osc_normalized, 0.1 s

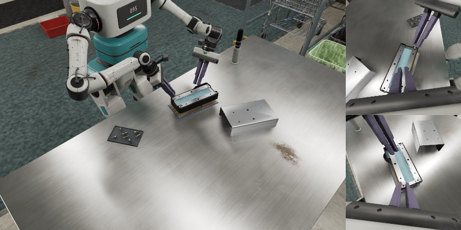R 426 -63 861, 38 38 -85, 62 -78 -7, 13. L 492 62 884, 5 -54 -84, -100 -7 -1, 10. Base. Camera 1042 -913 1745, -41 58 -70, 81 59 1

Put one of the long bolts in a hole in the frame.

[0.003, 0.002, -0.003, 0.000, 0.000, 0.000, 0.88, 0.000, 0.000, 0.000, 0.000, 0.000, 0.000, 0.84, 0.000, 0.000, 0.000]
